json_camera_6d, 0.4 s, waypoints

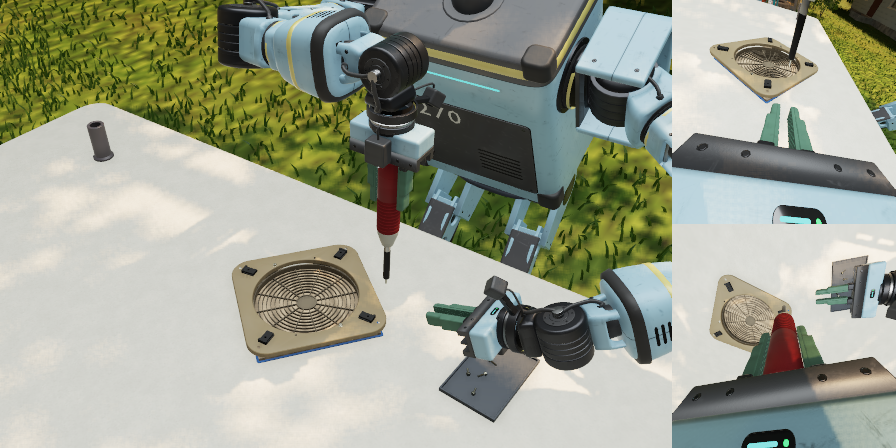R 79 -41 1000, 2 79 61, 81 34 -47, 36. L 162 144 1066, -73 -5 69, 62 -48 62, 13. Base. Camera 837, -2 -80 -61
{"right": {"position": [0.079, -0.041, 1.000], "rotation": [0.585, -0.504, 0.635, 0.811, 0.342, -0.474], "gripper": 0.036}, "left": {"position": [0.162, 0.144, 1.066], "rotation": [-0.303, -0.874, -0.381, 0.617, -0.484, 0.620], "gripper": 0.013}, "base": [0.000, 0.000, 0.000]}

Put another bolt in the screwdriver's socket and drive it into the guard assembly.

{"right": {"position": [0.019, -0.083, 1.057], "rotation": [0.585, -0.507, 0.633, 0.811, 0.344, -0.474], "gripper": 0.026}, "left": {"position": [0.202, 0.163, 1.055], "rotation": [-0.608, -0.793, 0.052, 0.661, -0.469, 0.585], "gripper": 0.011}, "base": [0.000, 0.000, 0.000]}
